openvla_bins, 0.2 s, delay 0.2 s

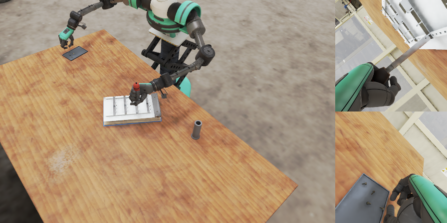R -688 -438 1807, -14 70 70, -62 49 -61, 2, tips 17 35 106, 18 59 108, 6 43 74, -10 40 66, -21 39 59. L -178 -37 1307, -41 73 -55, 90 24 -36, 0, tips 35 -64 103, 20 -38 68, 5 -36 68, -9 -32 63, -22 -31 61. Base. Camera 1115, 6 -67 -74

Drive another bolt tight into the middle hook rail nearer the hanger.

128 128 128 128 128 128 4 128 128 128 128 128 128 128 128 128 128 128 128 128 128 128 127 129 128 129 129 129 0 128 128 128 128 128 128 128 128 128 128 128 128 128 128 128 128 128 128
